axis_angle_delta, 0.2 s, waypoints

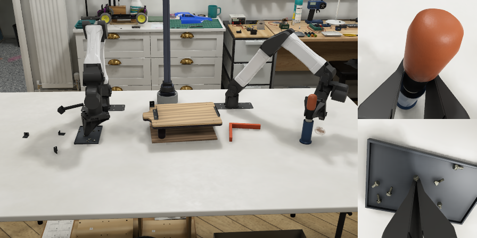R 338 -339 15, 1 -3 -100, -90 -44 1, 2. L 420 538 125, 72 -51 -47, -57 -82 1, 30. Camera 1876 -40 835, -90 5 -44, 5 100 0

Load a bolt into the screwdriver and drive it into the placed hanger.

right position: 0.2 0.1 0.7; rotation: 0.28 -0.85 -0.45 1.9; gripper: 0.0
left position: 0.0 0.1 0.2; rotation: -0.67 0.48 0.56 1.1; gripper: 2.0
